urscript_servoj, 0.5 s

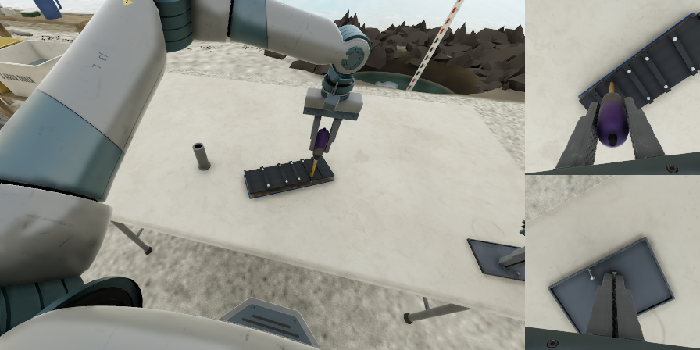R joints 43 86 -56 107 -97 80 -125, 445 -577 775, -1 0 -100, 55 83 -1, 2. L joints 110 8 -110 89 109 -74 75, 606 -39 932, 3 0 -100, -1 100 0, 33. Torso joints 617. Base. Head 14 50. Camera 129 16 1338, 62 16 -77, 24 -97 0
servoj([0.7575, 1.4963, -0.9692, 1.8760, -1.6933, 1.3903, -2.1842]) # right
rq_move(251) # right
servoj([1.9214, 0.1468, -1.9133, 1.5522, 1.9044, -1.2882, 1.3153]) # left
rq_move(189) # left
set_torso([0.617])
set_base([0.000, 0.000, 0.0000])
set_head([0.2453, 0.8729])

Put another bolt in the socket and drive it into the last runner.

servoj([0.8483, 1.4528, -0.8859, 1.8782, -1.5859, 1.5345, -2.0888]) # right
rq_move(254) # right
servoj([1.9103, 0.1416, -1.9180, 1.5404, 1.9016, -1.2905, 1.3088]) # left
rq_move(255) # left
set_base([0.000, 0.000, 0.0001])
set_head([0.2424, 0.8744])
